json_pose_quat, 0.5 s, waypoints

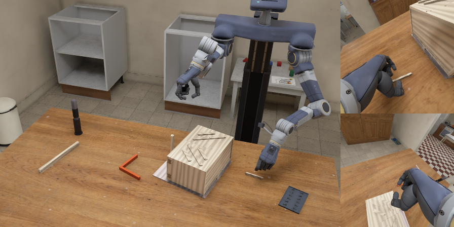R 717 -241 461, 23 22 -95, 55 -84 -7, 12, tips 17 28 107, 17 66 107, 7 44 74, -10 40 66, -22 39 59. L 576 87 62, -5 -31 -95, -99 16 0, 21, tips 16 -22 107, 17 -72 108, 6 -44 74, -10 -40 66, -21 -39 59. Base. Camera 2016 47 1230, -81 -23 -53, -28 96 2
{"right": {"position": [0.717, -0.241, 0.461], "rotation": [0.077, -0.947, -0.277, -0.142], "gripper": 0.012, "thumb": [0.017, 0.028, 0.107], "index": [0.017, 0.066, 0.107], "middle": [0.007, 0.044, 0.074], "ring": [-0.010, 0.040, 0.066], "little": [-0.022, 0.039, 0.059]}, "left": {"position": [0.576, 0.087, 0.062], "rotation": [0.119, 0.639, -0.753, 0.102], "gripper": 0.021, "thumb": [0.016, -0.022, 0.107], "index": [0.017, -0.072, 0.108], "middle": [0.006, -0.044, 0.074], "ring": [-0.010, -0.040, 0.066], "little": [-0.021, -0.039, 0.059]}, "base": [0.000, 0.000, 0.000]}

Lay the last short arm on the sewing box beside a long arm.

{"right": {"position": [0.716, -0.241, 0.464], "thumb": [0.017, 0.027, 0.107], "index": [0.017, 0.065, 0.107], "middle": [0.007, 0.044, 0.073], "little": [-0.022, 0.039, 0.058]}, "left": {"position": [0.572, 0.088, 0.005], "rotation": [0.108, 0.635, -0.760, 0.090]}}
